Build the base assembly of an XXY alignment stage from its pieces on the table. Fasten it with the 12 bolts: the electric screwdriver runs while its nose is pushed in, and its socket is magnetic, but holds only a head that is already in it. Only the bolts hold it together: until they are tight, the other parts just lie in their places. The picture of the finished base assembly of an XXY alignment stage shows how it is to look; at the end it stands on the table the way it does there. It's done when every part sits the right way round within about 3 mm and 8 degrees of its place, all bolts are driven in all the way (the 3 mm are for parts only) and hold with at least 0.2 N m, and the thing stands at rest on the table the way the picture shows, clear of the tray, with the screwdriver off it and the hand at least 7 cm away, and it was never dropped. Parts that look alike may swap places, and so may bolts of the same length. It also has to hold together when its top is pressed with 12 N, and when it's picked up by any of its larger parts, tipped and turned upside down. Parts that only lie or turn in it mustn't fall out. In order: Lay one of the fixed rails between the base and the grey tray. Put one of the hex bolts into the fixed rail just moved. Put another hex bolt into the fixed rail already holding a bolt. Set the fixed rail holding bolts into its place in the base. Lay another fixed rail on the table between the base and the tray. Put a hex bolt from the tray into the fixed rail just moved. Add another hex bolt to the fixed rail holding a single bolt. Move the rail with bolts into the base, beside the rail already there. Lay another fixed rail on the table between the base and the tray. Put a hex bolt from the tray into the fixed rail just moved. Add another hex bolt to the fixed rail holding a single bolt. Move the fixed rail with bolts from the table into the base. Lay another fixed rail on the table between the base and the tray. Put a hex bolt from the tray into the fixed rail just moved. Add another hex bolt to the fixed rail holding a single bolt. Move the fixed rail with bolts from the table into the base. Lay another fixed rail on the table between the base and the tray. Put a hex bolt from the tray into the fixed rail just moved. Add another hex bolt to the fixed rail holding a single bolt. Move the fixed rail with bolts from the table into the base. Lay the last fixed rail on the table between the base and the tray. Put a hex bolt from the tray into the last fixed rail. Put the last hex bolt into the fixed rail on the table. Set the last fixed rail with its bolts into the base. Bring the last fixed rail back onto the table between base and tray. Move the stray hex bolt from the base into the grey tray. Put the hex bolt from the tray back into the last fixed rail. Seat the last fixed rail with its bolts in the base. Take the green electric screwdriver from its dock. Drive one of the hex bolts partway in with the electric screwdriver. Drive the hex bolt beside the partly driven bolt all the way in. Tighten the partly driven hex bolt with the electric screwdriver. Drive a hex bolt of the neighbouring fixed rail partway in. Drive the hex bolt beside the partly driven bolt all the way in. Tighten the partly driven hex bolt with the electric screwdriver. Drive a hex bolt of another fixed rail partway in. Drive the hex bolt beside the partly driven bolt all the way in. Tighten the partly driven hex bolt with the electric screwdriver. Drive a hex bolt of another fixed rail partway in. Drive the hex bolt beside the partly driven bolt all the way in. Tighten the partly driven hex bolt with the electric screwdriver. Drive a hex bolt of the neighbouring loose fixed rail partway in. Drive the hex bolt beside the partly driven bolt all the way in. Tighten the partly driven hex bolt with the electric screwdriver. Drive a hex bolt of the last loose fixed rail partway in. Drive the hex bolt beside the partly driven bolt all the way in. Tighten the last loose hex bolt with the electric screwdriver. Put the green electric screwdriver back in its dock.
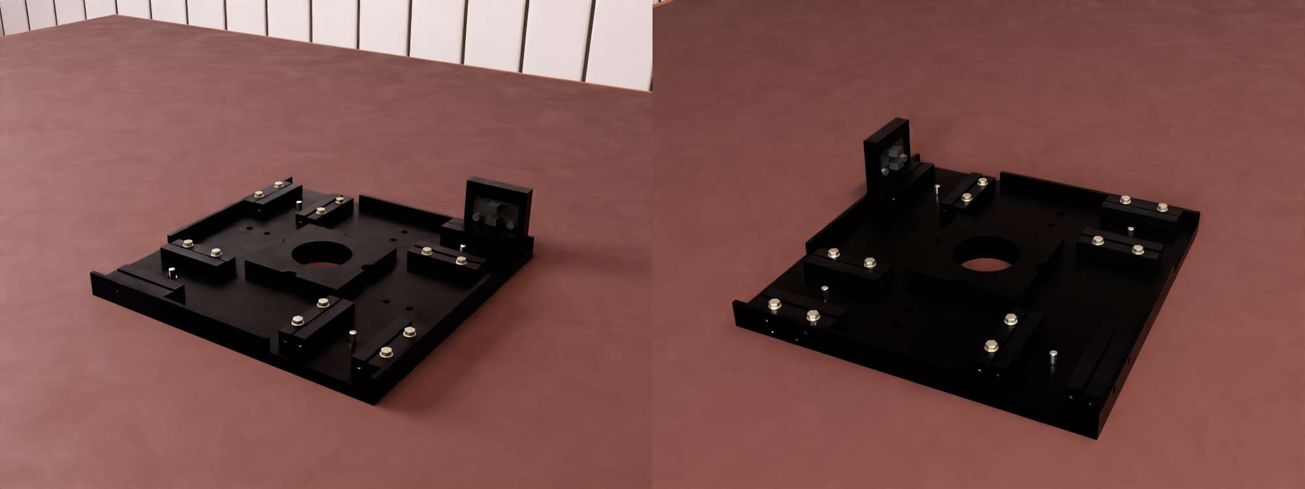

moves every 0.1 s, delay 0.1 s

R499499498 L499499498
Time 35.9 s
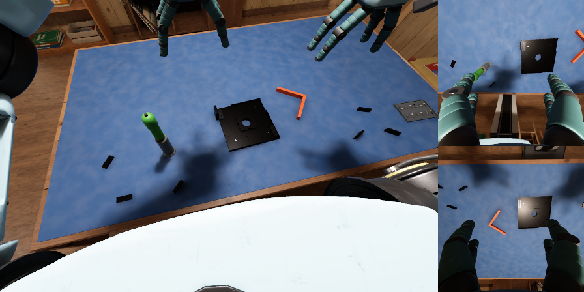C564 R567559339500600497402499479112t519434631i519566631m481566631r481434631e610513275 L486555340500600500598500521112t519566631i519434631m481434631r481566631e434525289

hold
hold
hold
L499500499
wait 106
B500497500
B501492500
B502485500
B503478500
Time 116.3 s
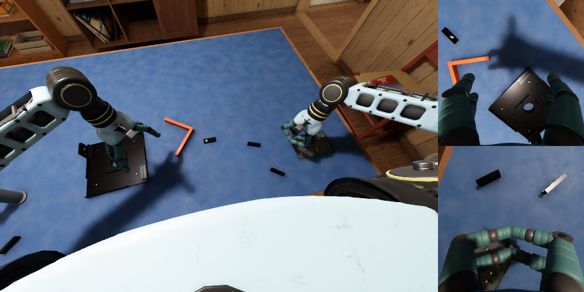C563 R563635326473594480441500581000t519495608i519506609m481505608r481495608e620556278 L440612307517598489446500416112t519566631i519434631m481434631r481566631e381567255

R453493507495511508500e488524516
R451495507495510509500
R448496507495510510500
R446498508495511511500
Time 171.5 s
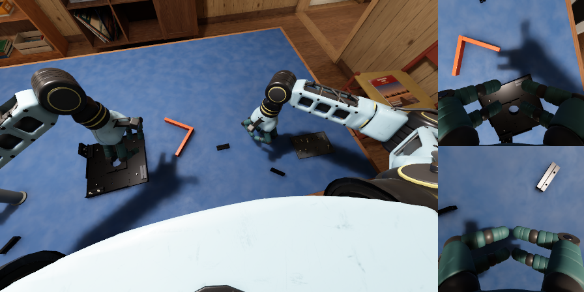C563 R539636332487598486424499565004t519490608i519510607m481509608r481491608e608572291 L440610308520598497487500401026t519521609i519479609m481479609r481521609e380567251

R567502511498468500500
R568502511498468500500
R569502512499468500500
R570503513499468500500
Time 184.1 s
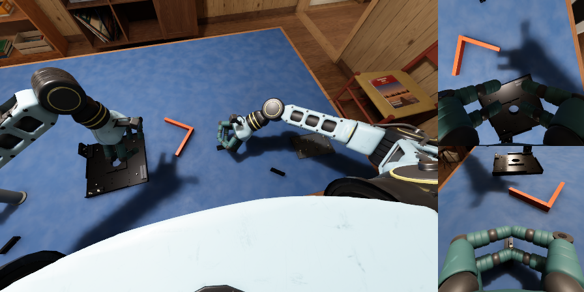C563 R498638326418555482479501598000t519495609i519506609m481504608r481496608e601584289 L440610308520598497487500401026t519521609i519479609m481479609r481521609e380567251

R492507497499500505500
R495506498500500503500
R497505499
R498505499
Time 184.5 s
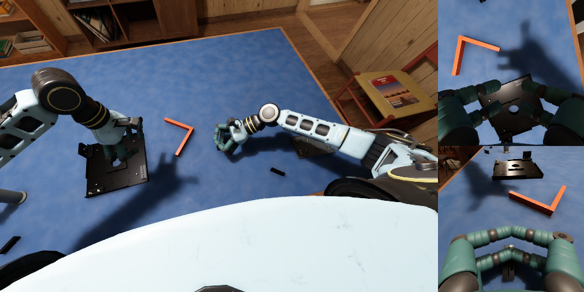C563 R496640325416551481479500598000t519495609i519506609m481504608r481496608e599587288 L440610308520598497487500401026t519521609i519479609m481479609r481521609e380567251

R499505499
hold
R499503499
R499502499
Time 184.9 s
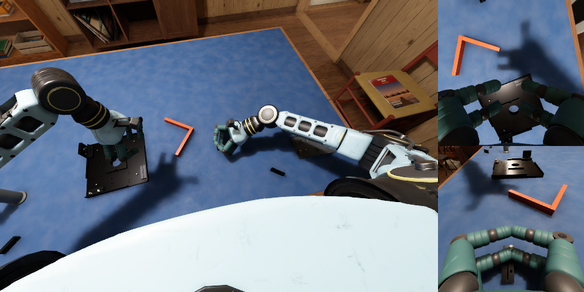C563 R496641325416551482479500598000t519495609i519506609m481504608r481496608e599588288 L440610308520598497487500401026t519521609i519479609m481479609r481521609e380567251

R499502499
R499501499
R499501498
R498501498
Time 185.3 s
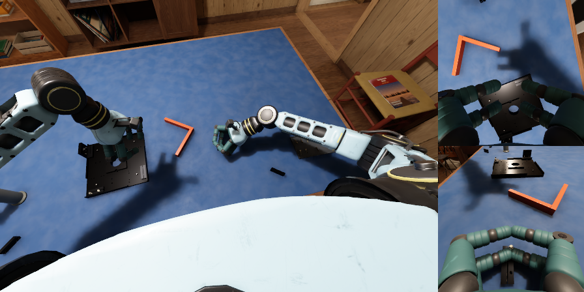C563 R495642325416551482479500598000t519495609i519506609m481504608r481496608e598588288 L440610308520598497487500401026t519521609i519479609m481479609r481521609e380567251

hold
R499500499499500502500
R499500500499500504500
R500499500498500508500
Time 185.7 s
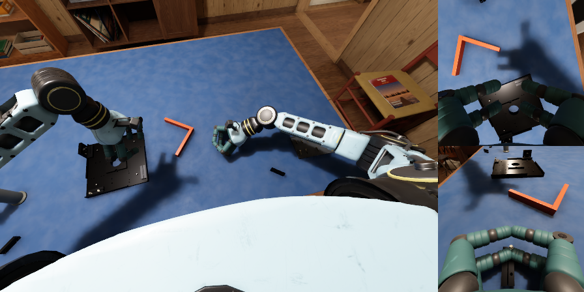C563 R495642325415550481479501598000t519495609i519506609m481504608r481496608e598589288 L440610308520598497487500401026t519521609i519479609m481479609r481521609e380567251

R501499500498500512500
R502498500497500515500
R504498500496500516500
R504498499496500516500
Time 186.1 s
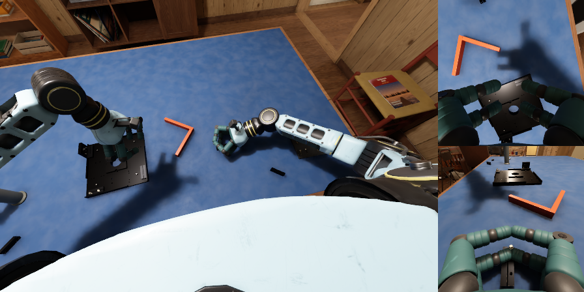C563 R495641325409537480478501598000t519495609i519506609m481504608r481496608e597592285 L440610308520598497487500401026t519521609i519479609m481479609r481521609e380567251

R504499499496501517500
R504499500496501517500m500497498r500502498
R504499500497501517500t500504498i500494497r500503498
R503499500498500513500t500504497i500494496m500496497r500504497
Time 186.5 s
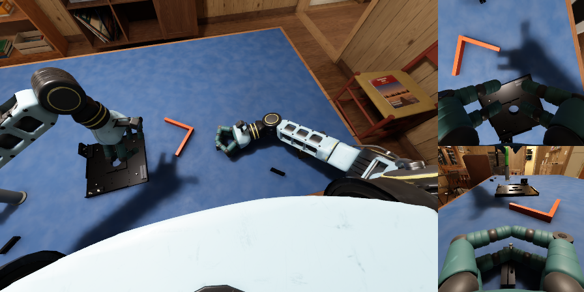C563 R496640325404520479479501598000t519495609i519506609m481505608r481496608e593597281 L440610308520598497487500401026t519521609i519479609m481479609r481521609e380567251

R502499500i500493495
Rt500505497m500495496r500505497
Rt500505496i500492494m500494495r500506496
Ri500491494
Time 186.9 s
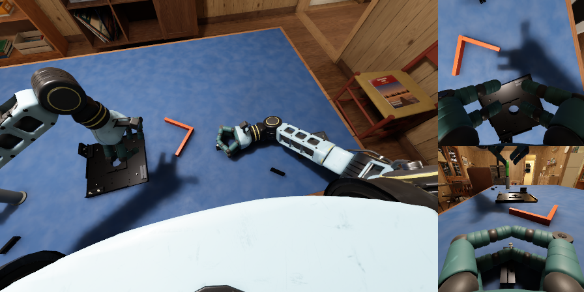C563 R496640325403513479478500598000t519495609i519506609m481505608r481496608e592598280 L440610308520598497487500401026t519521609i519479609m481479609r481521609e380567251

Rt500506496i500491493m500493495r500507495
Rt500506496i500490493m500492494
hold
hold
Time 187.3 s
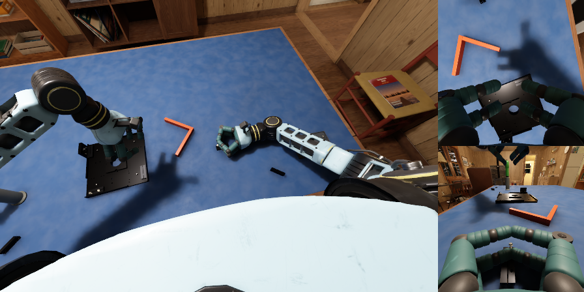C563 R496640325403513479479500598000t519495609i519506609m481505608r481496608e592598280 L440610308520598497487500401026t519521609i519479609m481479609r481521609e380567251

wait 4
Rt500504496i500493494m500495495r500505496
Rt500498499i500500498m500502499r500498499
Rt500493500i500506500m500507501r500492501
Rt500493500i500507500m500508501
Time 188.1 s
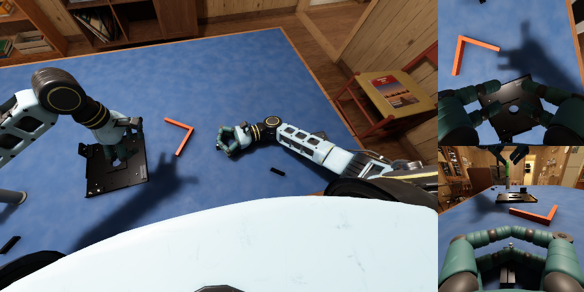C563 R496640326403513479479500598000t519493608i519506609m481505608r481495607e592598280 L440610308520598497487500401026t519521609i519479609m481479609r481521609e380567251

Rt500495501r500493502
Rr500495501
Rr500496501
Rr500498501
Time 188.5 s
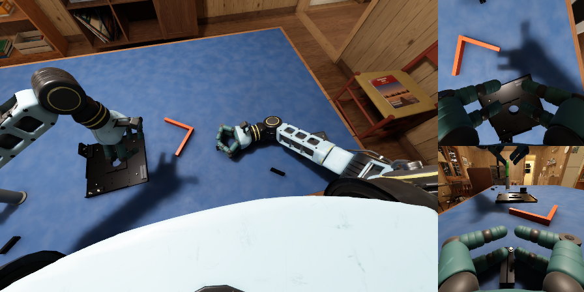C563 R496640325403513479479500598009t519488609i519513609m481513609r481486609e592598280 L440610308520598497487500401026t519521609i519479609m481479609r481521609e380567251

Rr500500501
Rr500501500
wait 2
R502499499
R504497500r500501499
R507496501500500498500
